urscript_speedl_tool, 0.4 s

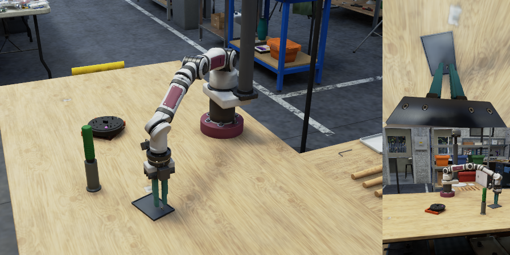R -96 816 1130, -1 100 0, 89 1 45, 14. Camera 1605, 0 45 89, 100 1 0

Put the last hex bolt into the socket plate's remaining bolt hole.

speedl(in_tool([0.000, 0.000, -0.003, 0.00, 0.00, -0.24]), a=5)
rq_move(211)
